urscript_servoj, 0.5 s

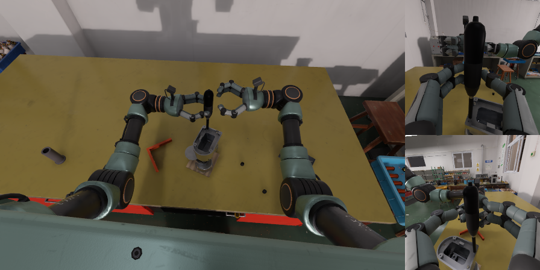R joints 29 0 70 91 -96 9, 547 -2 359, -11 99 0, 99 11 0, 47, tips 0 -33 130, 12 32 131, -12 32 131. L joints 25 4 68 95 -94 3, 543 33 316, -4 -100 2, -100 4 -1, 26, tips 0 22 145, 12 -21 146, -12 -21 146. Torso joints 811. Base. Camera 123 7 799, 54 5 -84, 10 -100 0
servoj([0.5123, -0.0056, 1.2272, 1.5835, -1.6733, 0.1651]) # right
rq_move(159) # right
set_thumb([0.000, -0.033, 0.130]) # right
set_index([0.012, 0.032, 0.131]) # right
set_middle([-0.012, 0.032, 0.131]) # right
servoj([0.4403, 0.0632, 1.1912, 1.6503, -1.6329, 0.0519]) # left
rq_move(202) # left
set_thumb([0.000, 0.022, 0.145]) # left
set_index([0.012, -0.021, 0.146]) # left
set_middle([-0.012, -0.021, 0.146]) # left
set_torso([0.811])
set_base([0.000, 0.000, 0.0000])

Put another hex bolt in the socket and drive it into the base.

servoj([0.5139, -0.0058, 1.2250, 1.5833, -1.6735, 0.1648]) # right
servoj([0.4397, 0.0643, 1.1854, 1.6464, -1.6327, 0.0504]) # left
rq_move(232) # left
set_thumb([0.000, -0.002, 0.135]) # left
set_index([0.012, -0.003, 0.140]) # left
set_middle([-0.012, -0.001, 0.138]) # left
set_base([0.000, 0.000, 0.0001])
